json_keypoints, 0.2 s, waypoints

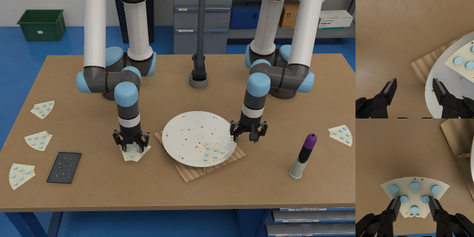R 507 -293 85, 1 -1 -100, 10 99 -1, 57. L 472 152 93, 1 0 -100, -3 -100 0, 71. Camera 1305 -138 1034, -71 2 -70, 2 100 0
{"right": {"points": [505.8, -291.2, 205.2, 502.8, -330.7, 85.7, 510.5, -254.5, 84.8]}, "left": {"points": [471.0, 152.5, 212.6, 470.3, 107.0, 92.7, 473.5, 197.6, 92.5]}}

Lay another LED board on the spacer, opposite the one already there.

{"right": {"points": [474.5, -252.7, 211.2, 475.2, -286.5, 91.3, 475.6, -219.5, 91.1]}, "left": {"points": [459.8, 201.8, 208.6, 450.9, 158.2, 88.3, 470.5, 246.7, 88.9]}}
